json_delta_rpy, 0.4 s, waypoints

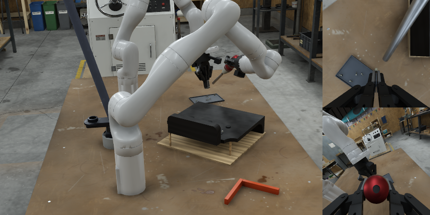R 509 191 242, -20 94 -27, 90 7 -43, 37. L 420 336 111, 14 -20 -97, -65 -76 7, 2. Camera 100 -1606 814, 5 92 -38, 100 -7 -4

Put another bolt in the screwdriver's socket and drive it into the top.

{"right": {"position": {"x": 0.0, "y": 0.0, "z": 0.8}, "rotation": {"roll": 0.1, "pitch": 0.0, "yaw": 0.0}, "grip": 0.32}, "left": {"position": {"x": 3.5, "y": -5.9, "z": 7.7}, "rotation": {"roll": 2.6, "pitch": -2.2, "yaw": -14.5}, "grip": 0.01}}
